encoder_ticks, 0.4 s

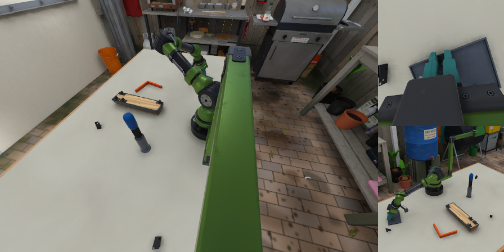R joints 26 65 -65 98 47 43 4, 97 -506 20, -26 -39 -88, -84 55 0, 13. Camera -3 427 540, 14 -60 -78, -97 -23 0
2349,2787,1304,3166,2587,2534,2091,13

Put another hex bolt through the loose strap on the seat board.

2350,2786,1305,3166,2587,2533,2090,4
